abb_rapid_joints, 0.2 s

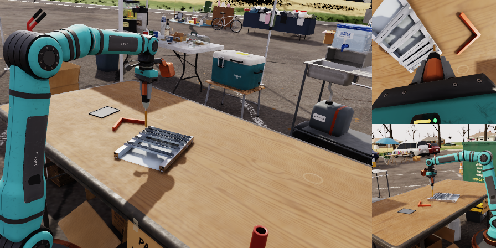R joints -15 7 91 0 82 17, 711 170 207, 1 -2 -100, 4 100 -2, 34. Base. Camera -182 -840 659, 70 59 -40, 67 -74 8
MoveAbsJ [-14.8,6.9,91.0,-0.1,81.8,17.4], vmax, fine, tool0;
g_MoveTo 33.7;
Set_base [0.0,0.0,0.0];

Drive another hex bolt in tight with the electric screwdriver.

MoveAbsJ [-15.1,6.2,92.1,-0.1,81.3,17.6], vmax, fine, tool0;
g_MoveTo 23.6;
Set_base [0.0,-0.2,0.0];
